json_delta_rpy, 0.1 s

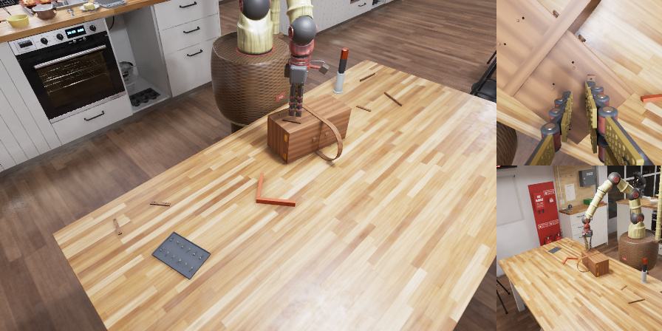R 468 -216 958, -1 1 -100, 54 -84 -1, 17. Base. Camera 1089 -1007 1587, -55 49 -67, 68 73 -2

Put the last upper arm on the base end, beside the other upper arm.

{"arm": {"position": {"x": 1.1, "y": 20.9, "z": 1.7}, "rotation": {"roll": 0.0, "pitch": 0.1, "yaw": 6.8}, "grip": 0.44}}
